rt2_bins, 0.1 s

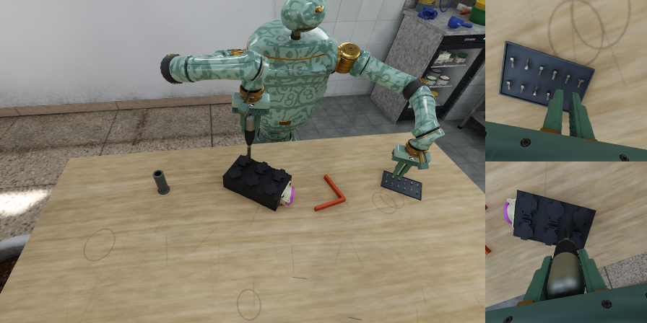R 479 -226 285, 1 -1 -100, -17 -99 1, 34. L 546 365 63, 0 0 -100, -50 -87 0, 10. Base. Camera 1116 -328 797, -69 8 -72, 12 99 1

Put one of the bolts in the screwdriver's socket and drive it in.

0 128 144 128 128 128 128 198 128 128 121 128 129 125 232 128 128 128
